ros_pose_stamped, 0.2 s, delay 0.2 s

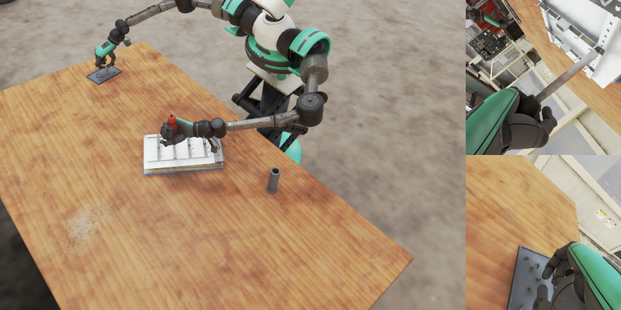R 599 -587 39, 8 -4 -100, 99 -11 8, 2, tips 17 35 106, 18 59 108, 6 43 74, -10 41 66, -21 39 59. L 737 109 167, 99 -10 -12, 12 98 16, 0, tips 35 -63 103, 20 -37 68, 5 -36 69, -9 -31 64, -22 -30 62. Base. Camera 1183 938 1115, -48 -48 -74, -75 66 6
right_pose: {position: {x: 0.5989, y: -0.5872, z: 0.0387}, orientation: {x: 0.745, y: 0.666, z: 0.016, w: 0.043}}
right_gripper: {position: 0.0015}
right_thumb: {thumb_x: 0.0173, thumb_y: 0.0346, thumb_z: 0.1060}
right_index: {index_x: 0.0182, index_y: 0.0589, index_z: 0.1076}
right_middle: {middle_x: 0.0062, middle_y: 0.0434, middle_z: 0.0744}
right_ring: {ring_x: -0.0098, ring_y: 0.0406, ring_z: 0.0657}
right_little: {little_x: -0.0213, little_y: 0.0394, little_z: 0.0595}
left_pose: {position: {x: 0.7373, y: 0.1093, z: 0.1674}, orientation: {x: 0.098, y: 0.741, z: 0.018, w: 0.664}}
left_gripper: {position: 0.0000}
left_thumb: {thumb_x: 0.0353, thumb_y: -0.0631, thumb_z: 0.1033}
left_index: {index_x: 0.0199, index_y: -0.0370, index_z: 0.0683}
left_middle: {middle_x: 0.0052, middle_y: -0.0357, middle_z: 0.0688}
left_ring: {ring_x: -0.0089, ring_y: -0.0315, ring_z: 0.0642}
left_little: {little_x: -0.0216, little_y: -0.0301, little_z: 0.0623}
base: {forward: 0.0000, left: 0.0000, turn_left: 0.000}

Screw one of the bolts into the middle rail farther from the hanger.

right_pose: {position: {x: 0.5990, y: -0.5870, z: 0.0389}, orientation: {x: 0.745, y: 0.666, z: 0.016, w: 0.043}}
right_gripper: {position: 0.0013}
right_thumb: {thumb_x: 0.0174, thumb_y: 0.0344, thumb_z: 0.1060}
right_index: {index_x: 0.0181, index_y: 0.0590, index_z: 0.1076}
right_middle: {middle_x: 0.0061, middle_y: 0.0434, middle_z: 0.0742}
right_ring: {ring_x: -0.0098, ring_y: 0.0406, ring_z: 0.0654}
right_little: {little_x: -0.0213, little_y: 0.0390, little_z: 0.0592}
left_pose: {position: {x: 0.7374, y: 0.1093, z: 0.1648}, orientation: {x: 0.098, y: 0.743, z: 0.018, w: 0.662}}
left_thumb: {thumb_x: 0.0347, thumb_y: -0.0653, thumb_z: 0.1021}
left_index: {index_x: 0.0206, index_y: -0.0468, index_z: 0.0582}
left_middle: {middle_x: 0.0046, middle_y: -0.0447, middle_z: 0.0568}
left_ring: {ring_x: -0.0110, ring_y: -0.0415, ring_z: 0.0551}
left_little: {little_x: -0.0216, little_y: -0.0390, little_z: 0.0464}
